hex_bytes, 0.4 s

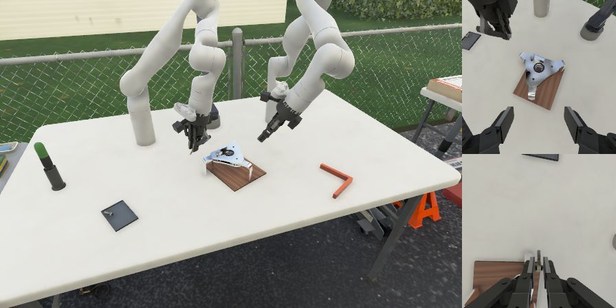R -136 522 803, -22 98 4, -70 -18 69, 13. L 120 465 789, -49 84 25, 46 0 89, 76. Camera 679, 0 58 82, 100 0 0

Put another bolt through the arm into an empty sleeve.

3CB7017328F95C75F2FE88008008008008008001DA
